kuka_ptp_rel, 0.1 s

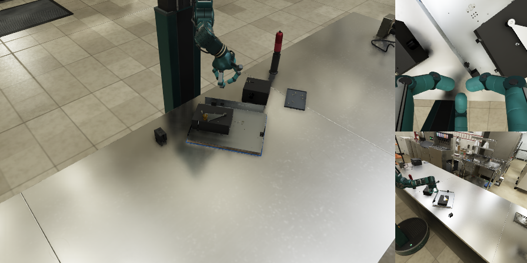R joints 42 10 95 47 -107 93, 398 -168 141, 7 6 -100, -53 -85 -8, 19, tips 0 -20 137, 15 8 137, -14 8 137. Torso joints 783. Base. Camera 1154 -1002 932, -54 48 -69, 67 74 0

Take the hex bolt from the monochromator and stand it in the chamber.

PTP_REL {A1 1.56, A2 2.37, A3 -4.54, A4 -1.09, A5 1.64, A6 -1.01}
GRIP(15.3)
SET_thumb({thumb_x 0.0, thumb_y -1.8, thumb_z -1.0})
SET_index({index_x -2.6, index_y -1.9, index_z -1.0})
SET_middle({middle_x 1.5, middle_y -0.6, middle_z -1.0})
